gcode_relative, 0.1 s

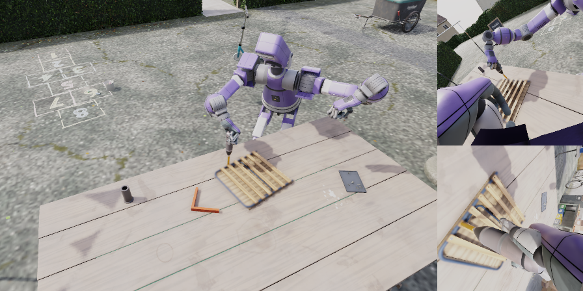R 696 -56 186, 77 13 -63, -46 80 -39, 0, tips 70 93 79, 21 40 86, 5 39 75, -12 43 47. L 431 390 312, 1 0 -100, -36 93 0, 4, tips 18 -33 107, 18 -61 108, 6 -43 74, -10 -40 66. Base. Camera 1641 343 1063, -69 -33 -64, -42 91 -1

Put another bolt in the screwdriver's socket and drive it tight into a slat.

T1 G91 G1 X0.2 Y0.0 Z-1.1
T2 G91 G1 X0.0 Y0.0 Z0.0 A0.0 B0.0 C0.0 S4.3
